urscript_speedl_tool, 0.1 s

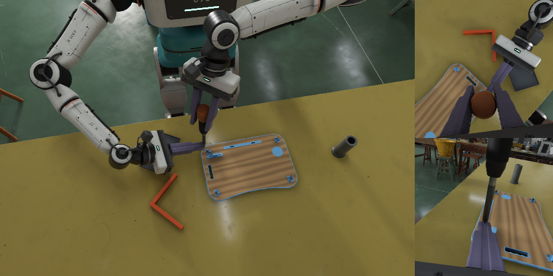R -22 799 358, 87 38 30, 33 0 -94, 0. L -15 625 351, -17 93 -31, -88 0 47, 34. Base. Camera 871, 0 90 44, 100 0 0

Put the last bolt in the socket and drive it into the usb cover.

speedl(in_tool([0.000, 0.000, 0.000, 0.00, 0.00, 0.00]), a=5) # right
rq_move(255) # right
speedl(in_tool([0.000, 0.000, 0.000, 0.00, 0.00, 0.00]), a=5) # left
rq_move(206) # left
set_base([0.000, 0.000, 0.00])
